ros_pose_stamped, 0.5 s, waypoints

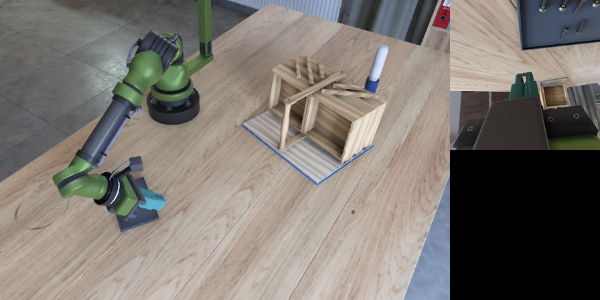R 260 -356 826, 31 63 -71, -91 42 -3, 6. Camera 708 -728 1533, -41 59 -69, 82 57 1
pose: {position: {x: 0.2604, y: -0.3560, z: 0.8265}, orientation: {x: -0.502, y: 0.777, z: 0.195, w: 0.327}}
gripper: {position: 0.0061}

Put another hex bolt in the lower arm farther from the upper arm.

pose: {position: {x: 0.3211, y: -0.3070, z: 0.8534}, orientation: {x: -0.722, y: 0.627, z: 0.213, w: 0.201}}
gripper: {position: 0.0010}
